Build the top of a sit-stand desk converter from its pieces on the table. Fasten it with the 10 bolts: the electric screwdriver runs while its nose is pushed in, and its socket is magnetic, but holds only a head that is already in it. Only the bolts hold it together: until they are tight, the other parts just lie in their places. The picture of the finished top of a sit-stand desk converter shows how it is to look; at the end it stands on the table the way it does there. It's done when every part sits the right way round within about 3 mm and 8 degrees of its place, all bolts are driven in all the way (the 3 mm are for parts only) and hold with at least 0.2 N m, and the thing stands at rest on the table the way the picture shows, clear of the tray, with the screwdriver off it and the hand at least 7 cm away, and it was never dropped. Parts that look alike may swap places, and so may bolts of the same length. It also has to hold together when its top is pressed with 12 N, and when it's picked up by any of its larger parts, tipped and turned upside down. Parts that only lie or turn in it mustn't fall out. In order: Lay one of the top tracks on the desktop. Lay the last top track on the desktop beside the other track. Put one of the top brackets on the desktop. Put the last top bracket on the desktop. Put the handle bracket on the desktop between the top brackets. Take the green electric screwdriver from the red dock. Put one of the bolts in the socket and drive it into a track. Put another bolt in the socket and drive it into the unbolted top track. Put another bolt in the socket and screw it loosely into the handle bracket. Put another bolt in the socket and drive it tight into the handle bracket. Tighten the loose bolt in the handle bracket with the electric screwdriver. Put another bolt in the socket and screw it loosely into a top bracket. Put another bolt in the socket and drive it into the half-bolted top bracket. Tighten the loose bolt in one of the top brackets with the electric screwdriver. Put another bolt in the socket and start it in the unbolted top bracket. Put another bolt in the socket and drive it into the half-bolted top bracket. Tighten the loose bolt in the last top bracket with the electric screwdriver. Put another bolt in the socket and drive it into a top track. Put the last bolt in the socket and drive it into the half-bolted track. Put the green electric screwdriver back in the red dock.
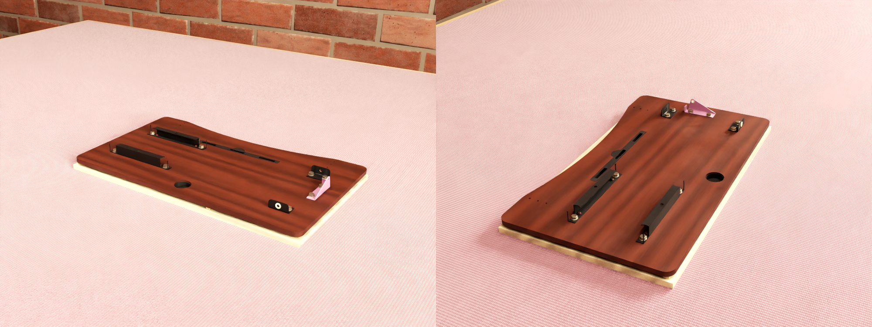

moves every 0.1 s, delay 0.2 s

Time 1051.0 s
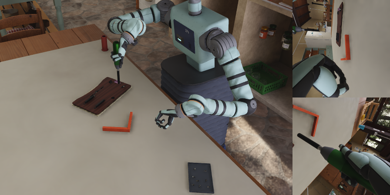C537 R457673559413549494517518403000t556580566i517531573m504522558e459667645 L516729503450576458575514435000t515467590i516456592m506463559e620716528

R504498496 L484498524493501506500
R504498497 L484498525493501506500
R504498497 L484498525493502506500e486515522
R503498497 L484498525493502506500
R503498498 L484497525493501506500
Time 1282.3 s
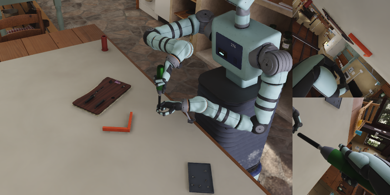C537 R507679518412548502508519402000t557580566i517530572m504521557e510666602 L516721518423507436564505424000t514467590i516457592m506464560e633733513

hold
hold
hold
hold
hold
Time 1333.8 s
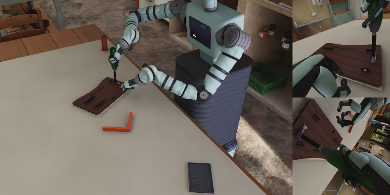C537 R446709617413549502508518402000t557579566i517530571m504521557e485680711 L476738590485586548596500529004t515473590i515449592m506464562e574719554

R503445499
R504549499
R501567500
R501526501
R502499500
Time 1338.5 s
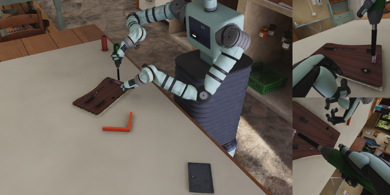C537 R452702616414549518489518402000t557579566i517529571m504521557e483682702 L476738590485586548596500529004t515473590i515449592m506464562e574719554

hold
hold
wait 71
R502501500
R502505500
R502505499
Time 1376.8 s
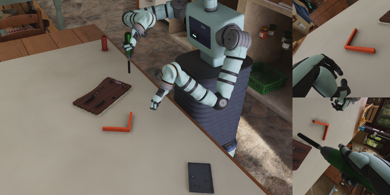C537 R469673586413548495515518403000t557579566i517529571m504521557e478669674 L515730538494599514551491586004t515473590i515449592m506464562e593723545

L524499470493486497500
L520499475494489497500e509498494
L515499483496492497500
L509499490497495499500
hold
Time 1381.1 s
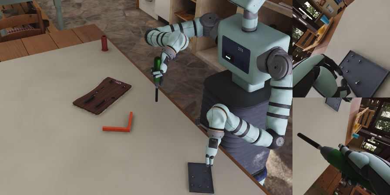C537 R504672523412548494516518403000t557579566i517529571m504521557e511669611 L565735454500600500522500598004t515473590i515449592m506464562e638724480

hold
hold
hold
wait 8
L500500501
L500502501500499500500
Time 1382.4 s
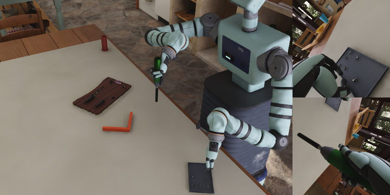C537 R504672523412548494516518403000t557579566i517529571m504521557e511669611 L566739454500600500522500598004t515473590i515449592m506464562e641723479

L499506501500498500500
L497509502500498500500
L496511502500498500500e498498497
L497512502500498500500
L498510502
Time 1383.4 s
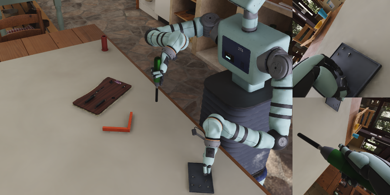C537 R504672523412548494516518403000t557579566i517529571m504521557e511669611 L563748455500600501517499599004t515473590i515449592m506464562e641723479

L500498501
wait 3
L501500501499500500500
L501501501
L501501501
hold
Li499499500
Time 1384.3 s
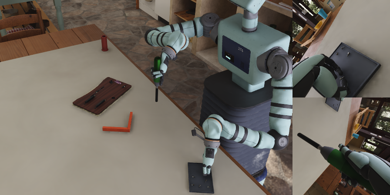C537 R504672523412548494516518403000t557579566i517529571m504521557e511668611 L563748455500600500517500599004t515473590i515449591m506464562e641723478

Li499499501
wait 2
Li499498501
hold
Lt500498500i500501501
Lt500496500i500504501
hold
L501499501t500496501i500504501
Li500504501
Lt500497500i500504500
Lt500497500i501504500
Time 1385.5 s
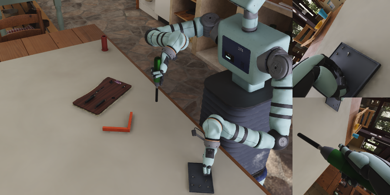C537 R504672523412548494516518403000t557579566i517529571m504521557e511669611 L563748455500600500517500599000t515469590i515452591m506464562e641723478

Lt500496500
Lt500500499i500501500
Lt500499499i500501499m500500499e495510518
L500498501t500500499m500500498
L501495501
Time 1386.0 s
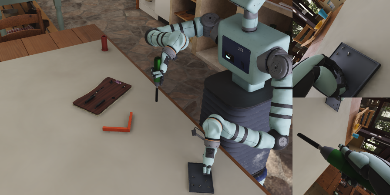C537 R504672523412548494516518403000t557579566i517529571m504521557e511669611 L563748455500600500517500599000t515466591i516456592m506464562e641723478

L501494501
hold
Lm500500499
hold
hold
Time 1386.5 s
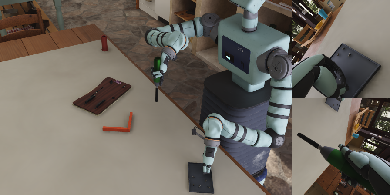C537 R504672523412548494516518403000t557579566i517529571m504521557e511669611 L563747455500600500517500599000t514467590i516456591m506464560e639726484

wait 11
Lt501499500
hold
hold
hold
hold
hold
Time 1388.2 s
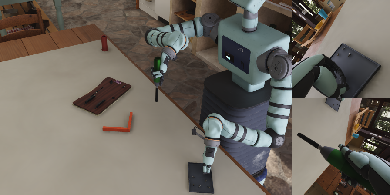C537 R504672523412548494516518403000t557579566i517529571m504521557e511669611 L563747455500600500517500599000t515467591i516456592m506464559e639726484

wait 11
Li500502499
Lt499500500
hold
hold
hold
Lt500499499
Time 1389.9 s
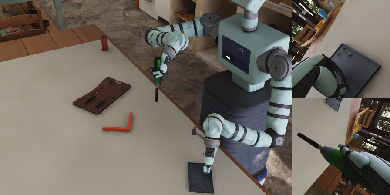C537 R504672523412548494516518403000t557579566i517529571m504521557e511669611 L563747455500600500517500599000t515467591i516456591m506464559e639726484

hold
hold
hold
hold
hold
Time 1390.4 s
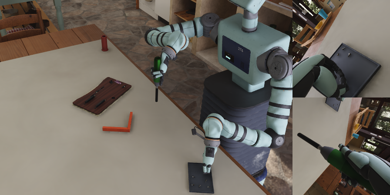C537 R504672523412548494516518403000t557579566i517529571m504521557e511669611 L563747455500600500517500599000t514468591i516456591m506464559e639726484

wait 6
Li500501500
hold
hold
Li500501499
hold
hold
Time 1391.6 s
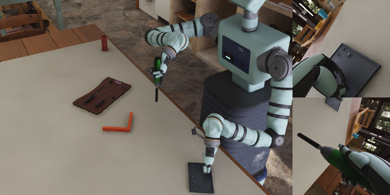C537 R504672523412548494516518403000t557579566i517529571m504521557e511669611 L563747455500600500517500599000t514467590i516456592m506464559e639726484

hold
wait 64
L501497501
R502497500 L500494501499501500500
L499491502498503501500
R502497500 L499488504498504502500
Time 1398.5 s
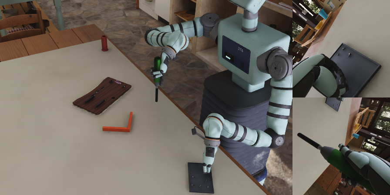C537 R504672523412548494516518403000t557579566i517529571m504521557e511669611 L563747455500600500517500598000t514467590i516456591m506464559e639726484

R502497499 L499486506497506503500
R503497499 L497485507495509504500
R503497499 L496484509494511505500
R503497498 L495485511494513505500e511490483
R504496497 L495486512493514506500
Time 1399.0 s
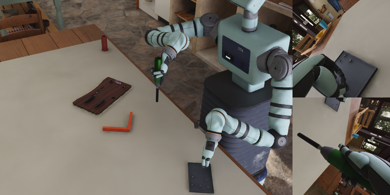C537 R504672522412548494516518403000t557579566i517529571m504521557e511668609 L561740457494600493529508595000t514467590i516456591m506464559e641725482

R505496496 L494487513492515506500
R505496496 L494488513491515506500
R505496495 L494489513490515506500t501499500
R505497495 L494490513490515505500
R505497495 L493491514490515504500
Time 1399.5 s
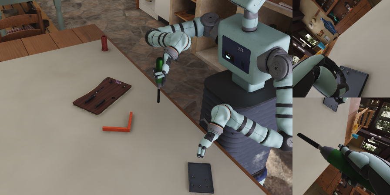C537 R506671519412548494516518403000t557579566i517529571m504521557e512667607 L558734464480596481552527581000t514467590i516456591m506464559e648720473

R505496494 L493493515490514504500e503486484
R506495494 L493494515489514504500
R506496494 L492495515489514504500
R506496493 L492496516489514504500
R506496493 L492496516488513503500
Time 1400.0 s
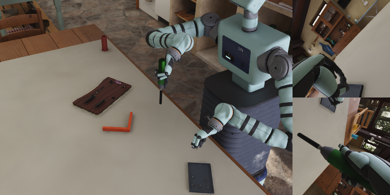C537 R508670515412548495516518403000t557579566i517529571m504521557e513667602 L553730471466589469568546557000t515467590i516456591m506464559e651713465

R507497493 L492496515487513502500
R507497493 L492497515487513502500
R506497493 L492497516486512502500
R506497493 L492496516486512502500e489492492
R506497494 L491496516486512501500
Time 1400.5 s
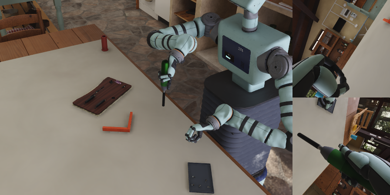C537 R511670510412548495516518403000t557579566i517529571m504521557e514666597 L548729479453578458576560525000t515467590i516456591m506464559e649709461

R505497494 L491496515486511501500
R505498494 L491496515485511501500
R505498495 L492496516485510500500
R505498496 L492496516485510500500t499499500
R505498496 L491496516484510500500
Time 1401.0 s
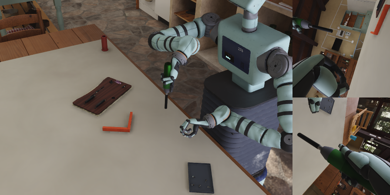C537 R514670506412548495516518403000t557579566i517529571m504521557e516665592 L542727487442563449577563491000t515467590i516456591m506464559e643706458

R504498496 L491496515484509500500e482492497
R504498496 L492497515484508499500
R504498497 L492497516483507499500
R503499498 L491496516483507499500
R503499499 L491496515483507498500
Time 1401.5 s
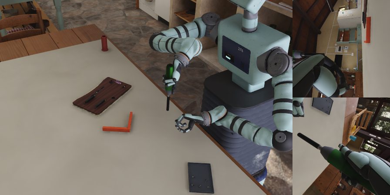C537 R515670503412548495516518403000t557579566i517529571m504521557e517665589 L537726494433547442573555460000t514467591i516456591m506464559e635703457

R503498499 L492495515483506498500
R502498499 L492495515483505499500e479492501
R502498499 L491495515483505498500
R502498500 L490494514483504498500
R502498500 L491493514483504498500t501499499
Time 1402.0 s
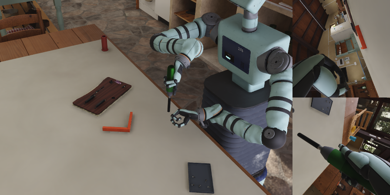C537 R516670501412548495516518403000t557579566i517529571m504521557e518665587 L532724502427528437569535436000t514467591i516456591m506464559e625700458

L491493513484503498500
R502498501 L490493509485502498500
R502498501 L490493506488502499500
L491492503491501499500
L493493501494501499500
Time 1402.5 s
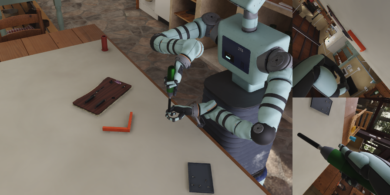C537 R517670501412548494516518403000t557579566i517529571m504521557e518665586 L526721508424511436565511425000t515467590i516456591m506464559e615697460

L494494500
R502497501 L496495499499500500500
hold
L500498500
hold
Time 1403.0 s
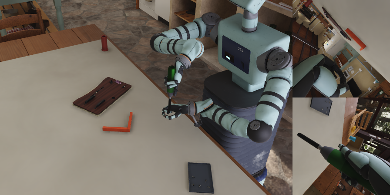C537 R517670501412548494516518403000t557579566i517529571m504521557e518665586 L522718507424507436565505424000t515467590i516456591m506464559e611694460

hold
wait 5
Lt499499500
hold
hold
Lt500499499
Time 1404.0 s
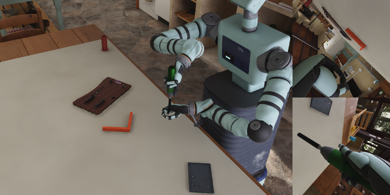C537 R517670501412548494516518403000t557579566i517529571m504521557e518665586 L522718507424507436565505424000t515467591i516456591m506464559e611694460

hold
hold
hold
hold
hold
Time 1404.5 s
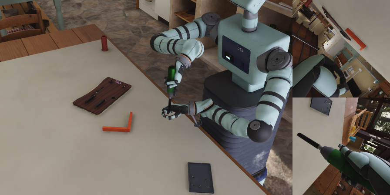C537 R517670501412548494516518403000t557579566i517529571m504521557e518665586 L522718507424507436565505424000t514467590i516456591m506464559e611694460

hold
hold
hold
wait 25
Lt501499500
hold
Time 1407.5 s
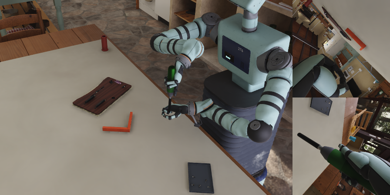C537 R517670501412548494516518403000t557579566i517529571m504521557e518665586 L522718507424507436565505424000t514467590i516456591m506464559e611694460

hold
R500498502
R499499503500499500500
R498500505500498499500
R497502507500498499500 Li500501500
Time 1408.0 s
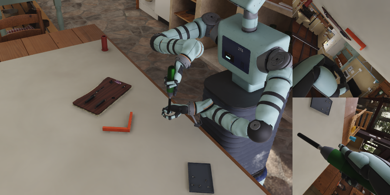C537 R517670501412547494516518403000t557579566i517529571m504521557e518665586 L522718507424507436565505424000t515467591i516456591m506464559e611694460

R496503508500498499500
R495504508500497499500
R495504508501497499500
R496504507501498500500
R498503506500498500500
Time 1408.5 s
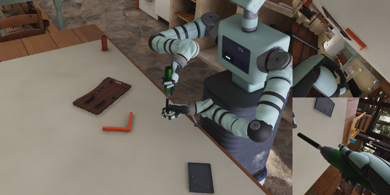C537 R514673504413548490521518404000t557579566i517529571m504521557e516667592 L522718507424507436565505424000t515467591i516456592m506464559e611694460

R499502504
R500500502500500499500
R501499501
hold
hold
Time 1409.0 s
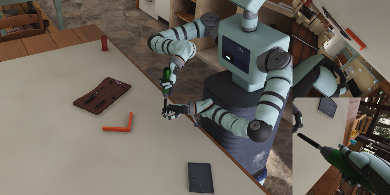C537 R512675506413549489523519404000t557579566i517529571m504521557e515669595 L522718507424507436565505424000t515467591i516456592m506464559e611694460

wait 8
Lt499499499
hold
hold
hold
hold
hold
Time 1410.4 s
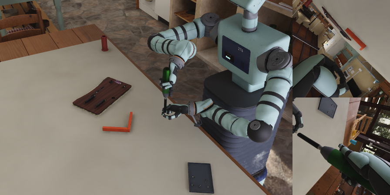C537 R512675506413549489523519404000t557579566i517529571m504521557e515669595 L522718507424507436565505424000t514467590i516456592m506464559e611694460

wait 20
Lt501499500
hold
hold
hold
hold
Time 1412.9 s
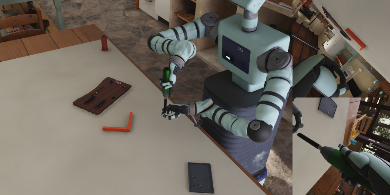C537 R512675506413549489523519404000t557579566i517529571m504521557e515669595 L522718507424507436565505424000t515467591i516456592m506464559e611694460

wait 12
R501500501
R501502501
R501503501
R501503500
R501503500 L501498501
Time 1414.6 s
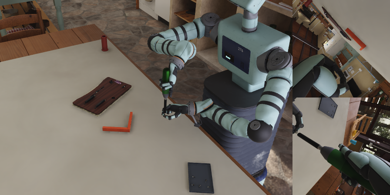C537 R512676506413549489523519404000t557579566i517529571m504521557e515669595 L522718507424507436565505424000t515467591i516456592m506464559e611694460

R501502501
R501501501 Lt499499499
R501500501
hold
R502498502 Lt500499500
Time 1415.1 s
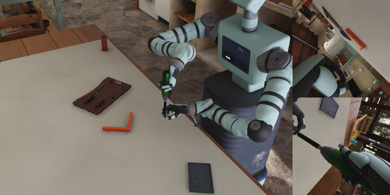C537 R512679505413549489523519404000t557579566i517529571m504521557e515671595 L522718507424507436565505424000t515467591i516456592m506464559e611694460

R502498502
R502499502
hold
Li500502499
R502498501500499500500
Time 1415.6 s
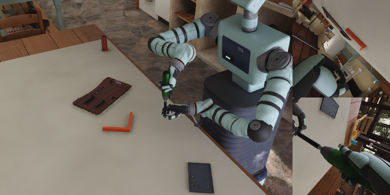C537 R512679505413549489523519404000t557579566i517529571m504521557e515671596 L522718507424507436565505424000t514467591i516456592m506464559e611694460

R502498501500498500500
R502498501500496500500
R502498500500494500500
R502499499500493499500
R501499499500492499500
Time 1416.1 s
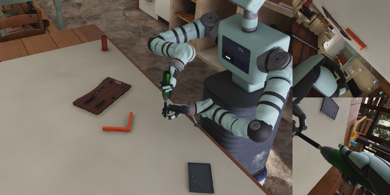C537 R513680505414548486526519405000t557579566i517529571m504521557e515671597 L522718507424507436565505424000t515467591i516456592m506464559e611694460

R501498499500492500500
R502498499500492500500
R502498499500492499500
R502498499500492499500
R502498499500493500500
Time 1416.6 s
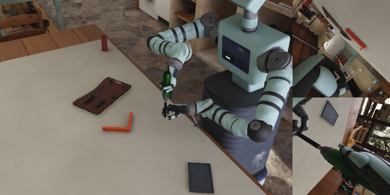C537 R513680504417548473540519410000t557579566i517529571m504521557e514672600 L522718507424507436565505424000t515467591i516456592m506464559e611694460

R501498500500494500500
R501499500500494500500
R502499500500495499500
hold
hold
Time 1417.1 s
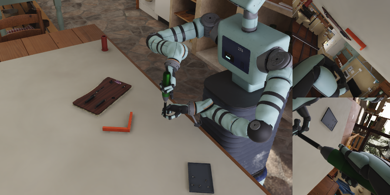C537 R514680502421548463551519416000t557579566i517529571m504521557e513672603 L522718507424507436565505424000t515467591i516456592m506464559e611694460

hold
hold
R501498501
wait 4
R502497501
R502496501
R502494501
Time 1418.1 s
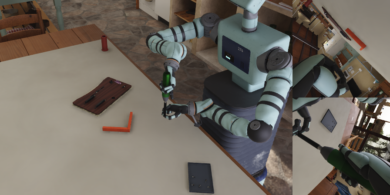C537 R514680502422549461553518417000t557579566i517529571m504521557e513672604 L522718507424507436565505424000t515467591i516456592m506464559e611694460

R501493501
R501492501
R502491502
R502492502 Lt500498499
R502493501
